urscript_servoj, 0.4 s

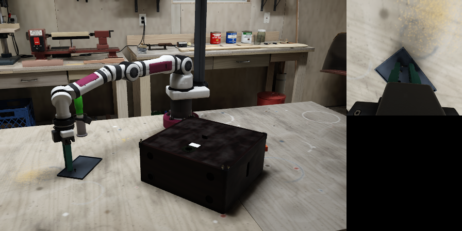R joints 58 81 23 -22 87 -12, 322 -496 23, 7 -1 -100, -95 -30 -6, 19. Camera 1333 -389 553, -91 24 -34, 26 97 0
servoj([1.0172, 1.4153, 0.4086, -0.3873, 1.5104, -0.2091])
rq_move(194)

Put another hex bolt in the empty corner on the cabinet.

servoj([1.0187, 1.4210, 0.4172, -0.3798, 1.4929, -0.2135])
